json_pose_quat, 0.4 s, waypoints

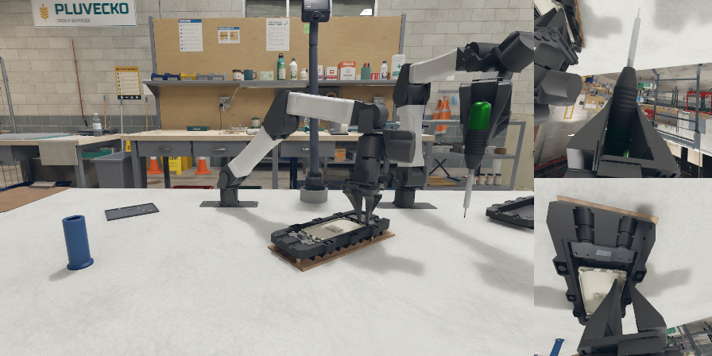R 333 80 55, 21 -14 -97, 54 84 0, 17. L 405 275 254, 60 -56 -57, 68 73 0, 35. Camera 1019 -143 312, -97 -3 -22, -3 100 0
{"right": {"position": [0.333, 0.080, 0.055], "rotation": [0.124, 0.277, 0.952, -0.038], "gripper": 0.017}, "left": {"position": [0.405, 0.275, 0.254], "rotation": [0.434, 0.325, 0.823, -0.169], "gripper": 0.035}}

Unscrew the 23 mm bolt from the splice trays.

{"right": {"position": [0.335, 0.082, 0.055], "rotation": [0.125, 0.310, 0.942, -0.039]}, "left": {"position": [0.405, 0.274, 0.254], "gripper": 0.025}}
